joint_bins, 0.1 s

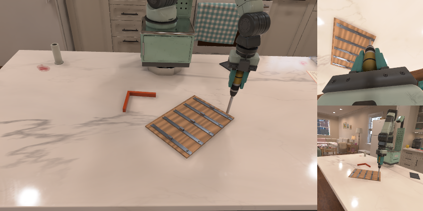R joints -39 42 -10 99 9 39 38, 426 239 175, 1 -1 -100, 22 97 0, 31. Camera 1155 -93 649, -78 5 -62, 3 100 4

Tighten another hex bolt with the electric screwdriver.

128 129 128 126 128 129 128 0
